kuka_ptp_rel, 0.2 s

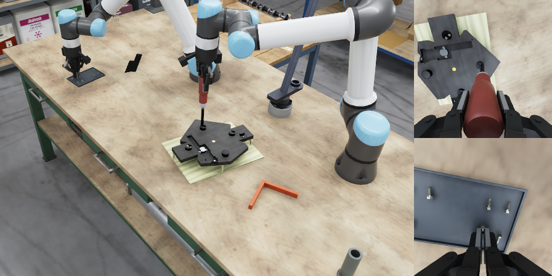R joints -48 28 106 135 91 25, 548 -769 29, 1 -3 -100, 96 29 0, 2. L joints 44 12 90 104 90 22, 383 -77 259, 2 -2 -100, -37 -93 1, 36. Camera 1241 849 1063, -53 -55 -64, -74 67 4

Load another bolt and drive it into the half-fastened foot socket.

R: PTP_REL {A1 0.00, A2 0.04, A3 0.02, A4 0.07, A5 0.00, A6 0.00}
R: GRIP(2.3)
L: PTP_REL {A1 0.01, A2 0.04, A3 0.00, A4 0.05, A5 0.00, A6 0.01}
L: GRIP(26.6)
